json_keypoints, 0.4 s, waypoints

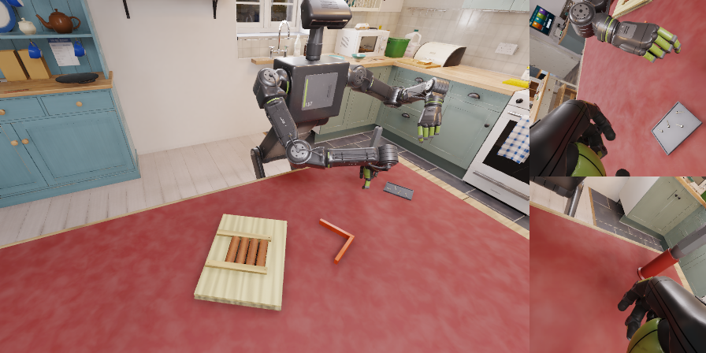R 388 76 70, 0 3 -100, -83 56 2, 40, tips 18 12 118, 16 87 122, 5 46 95, -10 38 81, -20 37 67. L 406 338 217, 25 12 -96, -44 90 0, 22, tips 16 -21 107, 17 -72 108, 6 -44 74, -10 -40 66, -21 -39 59. Base. Camera 945 -668 681, -72 37 -58, 43 90 3
{"right": {"points": [387.7, 71.6, 189.8, 412.3, 59.2, 69.3, 362.9, 92.4, 70.5], "thumb": [17.6, 12.0, 118.4], "index": [16.1, 86.9, 121.7], "middle": [5.3, 46.2, 95.4], "ring": [-10.3, 38.1, 81.3], "little": [-20.2, 36.7, 66.6]}, "left": {"points": [375.4, 323.3, 332.3, 396.5, 356.7, 217.0, 414.9, 318.8, 217.1], "thumb": [16.3, -20.9, 106.7], "index": [16.6, -72.3, 107.6], "middle": [6.5, -43.7, 74.2], "ring": [-10.1, -40.0, 65.6], "little": [-21.3, -38.7, 59.2]}, "base": [0.0, 0.0, 0.000]}

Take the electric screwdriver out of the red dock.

{"right": {"points": [387.8, 71.6, 189.9, 435.7, 43.4, 68.7, 339.5, 108.2, 71.2], "thumb": [15.2, -10.5, 123.1], "index": [21.4, 104.9, 124.6], "middle": [4.3, 105.2, 125.4], "ring": [-12.8, 105.3, 122.2], "little": [-29.2, 101.5, 103.8]}, "left": {"points": [375.4, 323.7, 332.2, 396.4, 357.0, 216.9, 414.9, 319.0, 217.0], "index": [16.5, -72.3, 107.5], "middle": [6.5, -43.7, 74.3], "ring": [-10.1, -39.8, 65.0], "little": [-21.3, -38.7, 59.3]}, "base": [0.0, -0.1, 0.000]}
